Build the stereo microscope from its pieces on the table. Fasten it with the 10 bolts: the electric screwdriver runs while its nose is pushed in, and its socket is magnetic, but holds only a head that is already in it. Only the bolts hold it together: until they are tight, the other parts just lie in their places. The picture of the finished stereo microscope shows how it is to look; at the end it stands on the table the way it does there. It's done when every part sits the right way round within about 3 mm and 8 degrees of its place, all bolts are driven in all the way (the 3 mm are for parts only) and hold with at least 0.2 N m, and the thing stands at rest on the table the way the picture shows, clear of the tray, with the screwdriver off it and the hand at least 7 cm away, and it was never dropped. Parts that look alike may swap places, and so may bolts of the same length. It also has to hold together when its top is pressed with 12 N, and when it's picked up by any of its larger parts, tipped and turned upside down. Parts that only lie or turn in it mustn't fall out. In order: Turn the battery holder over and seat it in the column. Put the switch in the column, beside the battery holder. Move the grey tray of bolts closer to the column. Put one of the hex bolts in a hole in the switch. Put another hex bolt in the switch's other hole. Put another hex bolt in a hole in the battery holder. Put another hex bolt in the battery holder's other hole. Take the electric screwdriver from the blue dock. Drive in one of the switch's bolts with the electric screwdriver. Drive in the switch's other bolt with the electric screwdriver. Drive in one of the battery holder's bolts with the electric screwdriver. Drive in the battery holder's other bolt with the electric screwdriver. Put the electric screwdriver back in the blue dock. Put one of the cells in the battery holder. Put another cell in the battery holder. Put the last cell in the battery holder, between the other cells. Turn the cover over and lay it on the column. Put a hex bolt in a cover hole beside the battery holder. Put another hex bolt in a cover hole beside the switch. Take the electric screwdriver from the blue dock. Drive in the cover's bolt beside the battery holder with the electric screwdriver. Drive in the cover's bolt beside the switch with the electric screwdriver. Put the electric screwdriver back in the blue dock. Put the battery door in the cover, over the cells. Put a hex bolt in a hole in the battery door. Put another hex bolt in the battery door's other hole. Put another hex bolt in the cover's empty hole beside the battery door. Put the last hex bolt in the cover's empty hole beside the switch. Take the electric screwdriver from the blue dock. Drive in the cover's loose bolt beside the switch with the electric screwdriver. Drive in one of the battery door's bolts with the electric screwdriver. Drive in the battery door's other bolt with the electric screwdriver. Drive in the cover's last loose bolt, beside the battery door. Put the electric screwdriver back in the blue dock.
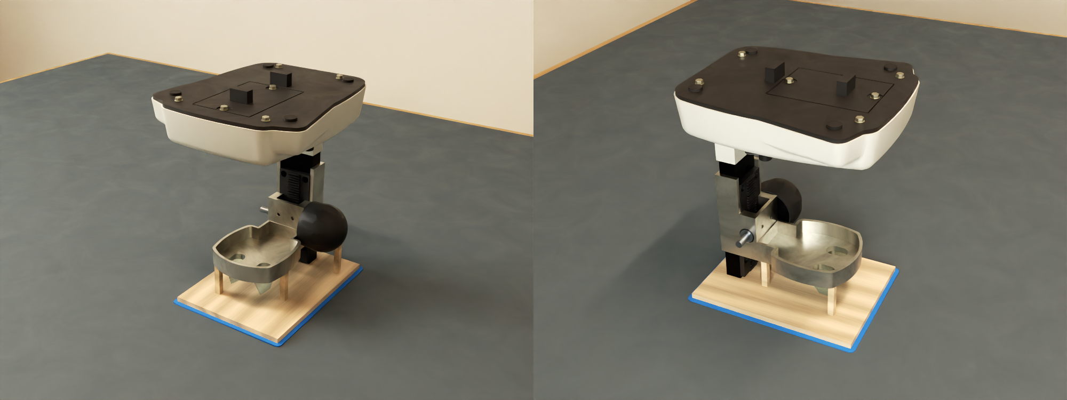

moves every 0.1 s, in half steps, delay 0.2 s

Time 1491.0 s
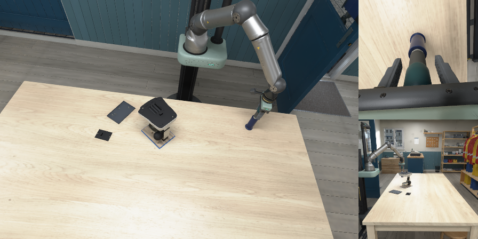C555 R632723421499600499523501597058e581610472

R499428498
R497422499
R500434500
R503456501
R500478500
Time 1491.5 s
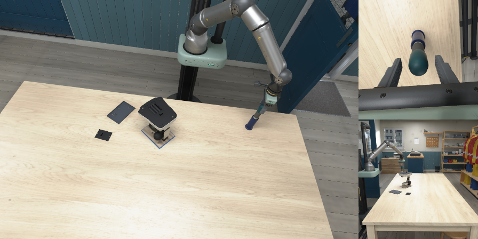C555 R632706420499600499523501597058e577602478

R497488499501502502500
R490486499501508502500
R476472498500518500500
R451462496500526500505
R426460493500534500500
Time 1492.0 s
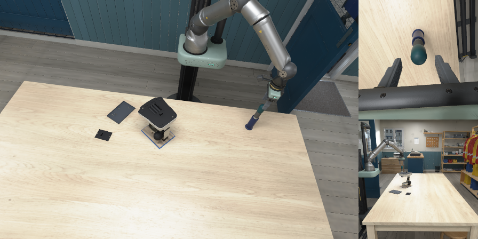C555 R631700420499600500525501597058e576600479

R409466491500540500497
R400470492500542500500
R398478493503542501500
R400484492503542501500
R399488490501540502500
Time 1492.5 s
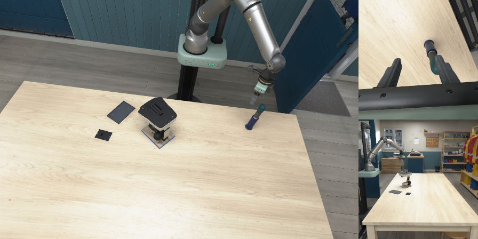C555 R610690419499600499556501583060e566591487

R400488492500540500500
R400492492500540500500
R400494492501540502500
R403496493503540501500
R403498490502538499500
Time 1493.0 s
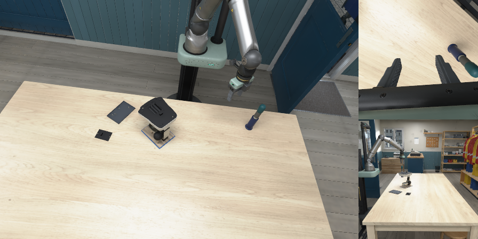C555 R582687417499600501583500555060e556585492

R402500491500538500500
R402500491501538502500
R403500493501540502500
R402504491501540502500
R400506492500540500500
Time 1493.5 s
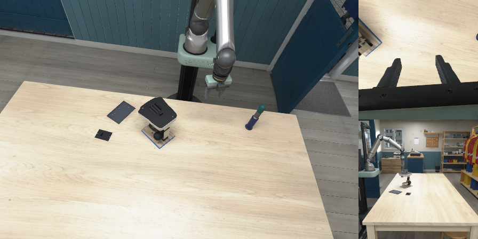C555 R555686415500600502598500521060e548584493

R400508492500540500500
R399510495501540502500
R398514493501540502500
R400516492500540500500
R402516491498540501500
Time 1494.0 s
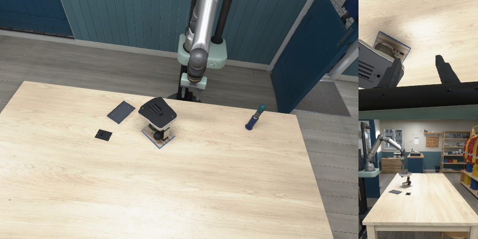C555 R525689413500600503597501478060e540587489

R404522492498538501500
R407530492501538502500
R418536495501536502500
R437542496500532500500
R457542498500524500500
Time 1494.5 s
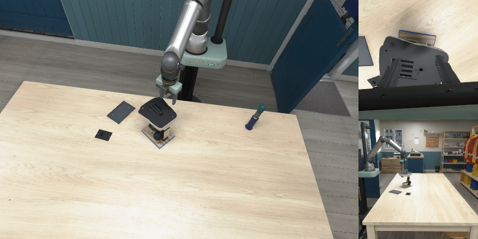C555 R501694411501600503584501446060e532592482

R475536496498516501500
R490524499498508501500
R498514501
hold
R502502499
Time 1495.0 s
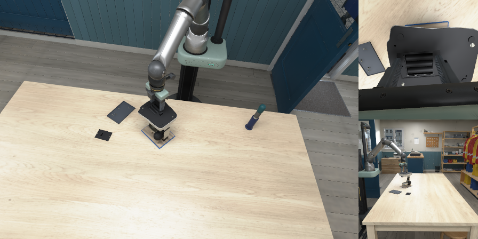C555 R490704410501600503572501430060e528598476

hold
hold
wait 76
R500500500500500500464
R499502498
R498502497
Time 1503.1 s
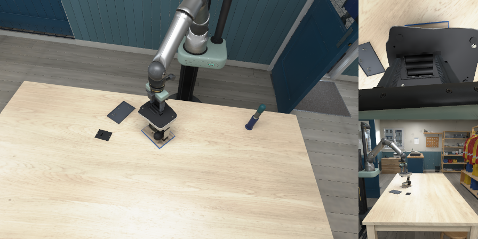C555 R490705410501600502572501430060e528599476

R498502497
R499502498
R500506500
R500510500
R500510500
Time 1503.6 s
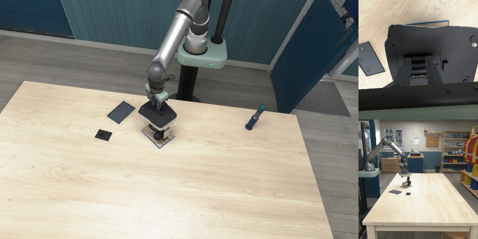C555 R490705409501600502572501430024e527599475

R502508499
R503504501
R504504502
R504504502
R505504504
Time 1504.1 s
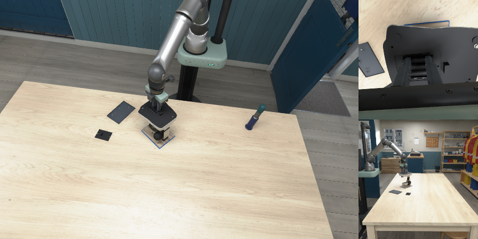C555 R490707409501600502572501430024e527600475

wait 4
R500504500
hold
R500502500
R500500500
hold
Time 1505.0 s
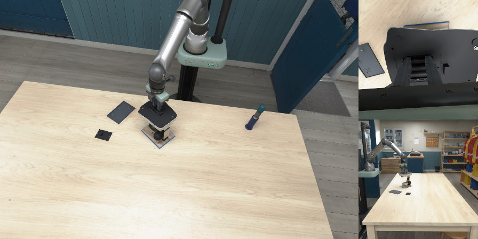C555 R491707410501600502572501430024e527599475

R500498500
hold
R500496500
R500494500
R500494500500500500536
R502492499
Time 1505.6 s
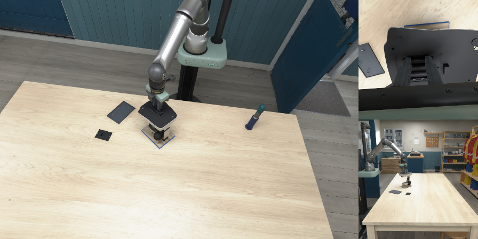C555 R491707410501600502572501430024e528599475

R500492500
R500494500
hold
hold
hold
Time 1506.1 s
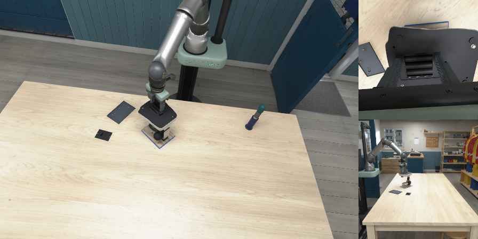C555 R491705410501600502572501430060e528598476

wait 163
R500498500
R500494500
R500486500
R500480500
R500474500
R500472500
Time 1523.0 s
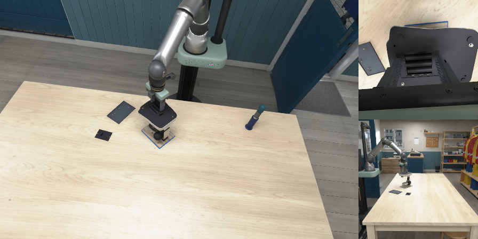C555 R491702410501600502572501430060e528598477

R500472500
R500474500
R498482501
R498492501
R500498500
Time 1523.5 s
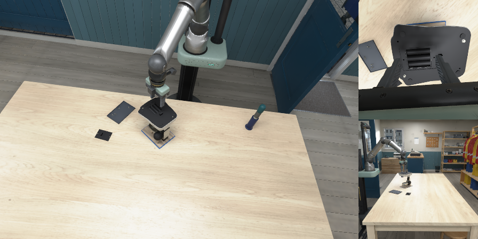C555 R491695410501600502572501430060e529595480

hold
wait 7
B500498500
B500491500
B500481500
B500470500
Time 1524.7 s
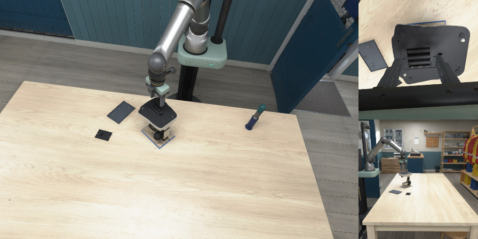C555 R491695410501600502572501430060e529595480

B499461500
B499453500
B499446500
B499440500
B499436500
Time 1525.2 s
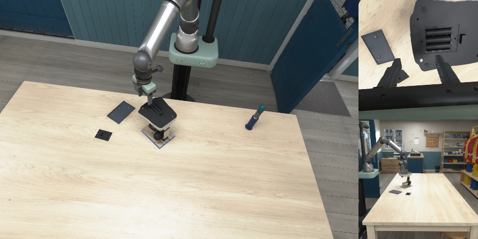C555 R473695411501600502572501430060e511595481

B498435500
B499435500
B499436499
B498439499
B499443500
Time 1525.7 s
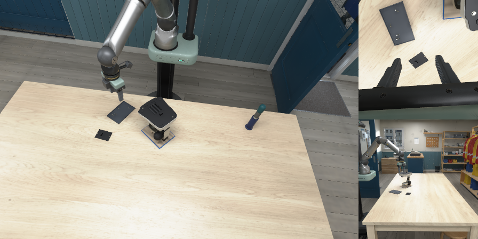C555 R434695414501600502572501430060e469595484

B500450500
B499458500
B499467500
B500476500
B500487500
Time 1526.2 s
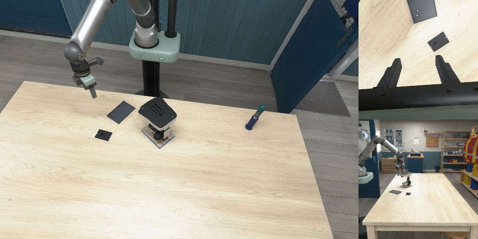C555 R406695417501600502572501430060e443595486

hold
hold
hold
hold
hold
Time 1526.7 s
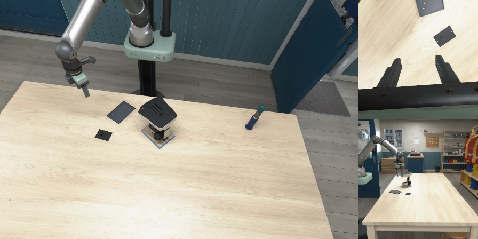C555 R402695417501600502572501430060e440595487

hold
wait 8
R502502499
R502510496500498500500
R507526489500492500500
R509544480500486500466
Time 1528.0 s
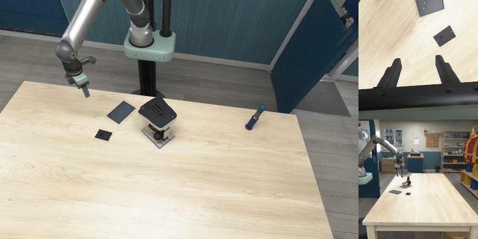C555 R402695417501600502572501430060e440595486

R514566473500480500500
R518580468500478500500
R521588464498476501500
R521590464498474501500
R519590465500474500500
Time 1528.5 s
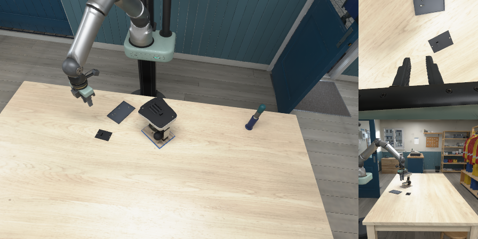C555 R405712410501600503582501443026e438603479

R521588464500474500500
R521586464498474501500
R521584464497476499500
R520578467499478498500
R516568472498480501500
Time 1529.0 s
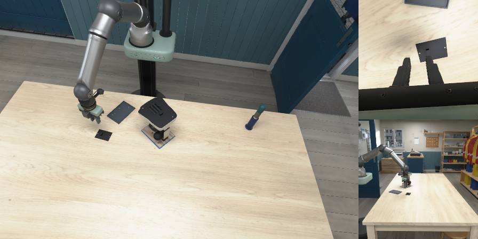C555 R411739399500600503595501468026e436623464

R512546481498486501500
R507524489500492500500
hold
R502502499
hold
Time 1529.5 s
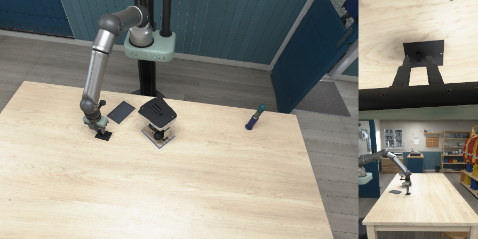C555 R414750394500600503598501479026e435634460

hold
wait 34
R500502500
R500506500
R500512500
R500520500
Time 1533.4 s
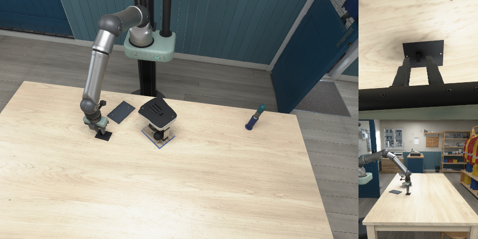C555 R414750395500600503598501479026e436634460

R499526498
R499522498
R498516501
R498510501
hold
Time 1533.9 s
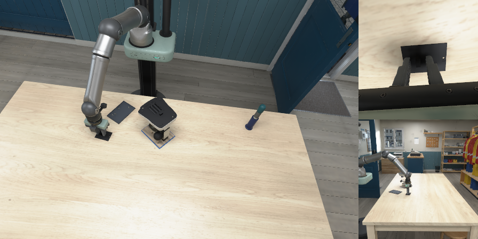C555 R414755394500600503598501479026e435637459

hold
R500500500499502498474
hold
R500500500500500500500
hold
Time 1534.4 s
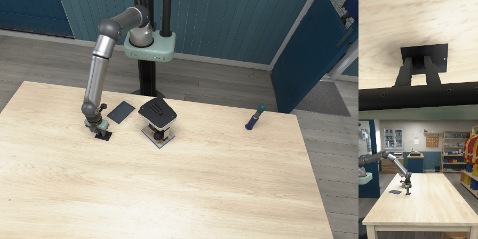C555 R414756394500600502597500478008e434638458

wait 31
R500498500
R500492500
R500486500
R500474500
R500458500
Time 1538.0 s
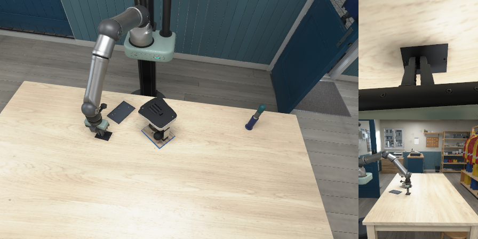C555 R414756394500600502598500478006e435638459

R500438500
R503420501
R508408502502504499500
R516404504502508499500
R529406506500512500500
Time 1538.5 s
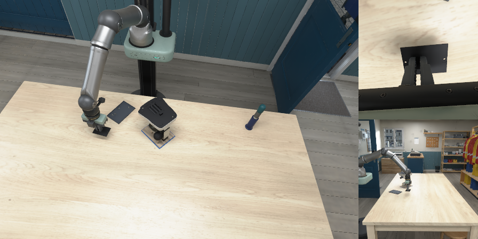C555 R414739395500600502597500478006e437625464

R540410509500512500500
R548414511501512502500
R554418512503514501500
R563420512502514499500
R566424514500514500500
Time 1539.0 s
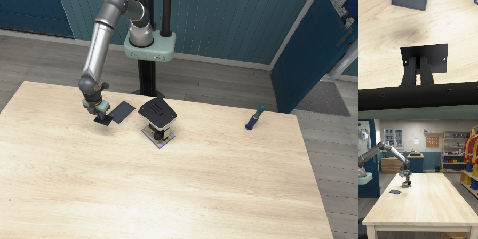C555 R424714397500600502594501467006e446608473

R569426515500514500500
R575428513500514500500
R580430513502514499500
R582434516502514499500
R582440516500514500500
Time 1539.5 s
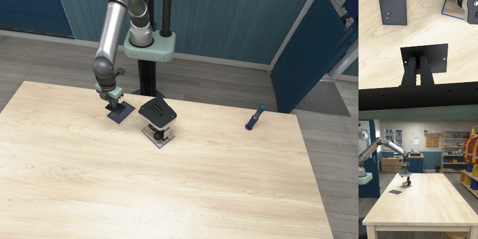C555 R444693401500600502589501454006e457596483

R587448518500514500500
R590460518500514500500
R590478518500514500500
R588502520502514499500
R580534517502514499500
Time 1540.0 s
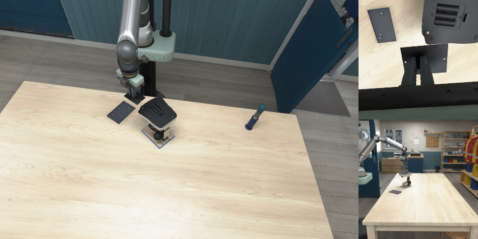C555 R468679406500600501582501442006e467591491

R562560514500514500500
R540578509499512498500
R521582504499510498500
R508570502500508500500
R504550502
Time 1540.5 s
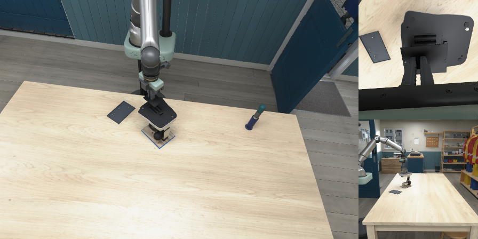C555 R485690409501600502574501433006e473593490

R501530502
R500514500
R501506497
hold
R500500500
